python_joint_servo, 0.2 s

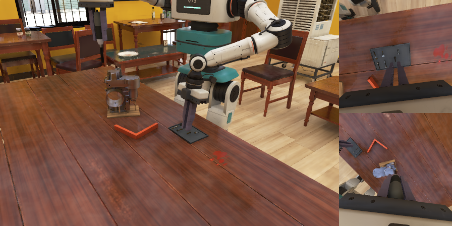R joints 103 18 -86 57 -84 102 10, 581 -145 353, 1 1 -100, 50 -87 0, 30. L joints 70 51 -95 97 -112 64 -140, 485 256 41, 15 -3 -99, 21 98 0, 13. Torso joints 408. Base. Camera 1214 818 553, -67 -60 -44, -67 74 1
right.servo_j([1.794, 0.322, -1.500, 1.003, -1.463, 1.787, 0.177])
right.gripper.move(0.030)
left.servo_j([1.217, 0.882, -1.659, 1.696, -1.960, 1.122, -2.450])
left.gripper.move(0.013)
torso.move(0.408)
base.move(0.000, 0.000, 0.000)

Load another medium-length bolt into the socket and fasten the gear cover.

right.servo_j([1.795, 0.323, -1.499, 1.004, -1.463, 1.789, 0.178])
right.gripper.move(0.000)
left.servo_j([1.217, 0.883, -1.658, 1.698, -1.961, 1.124, -2.445])
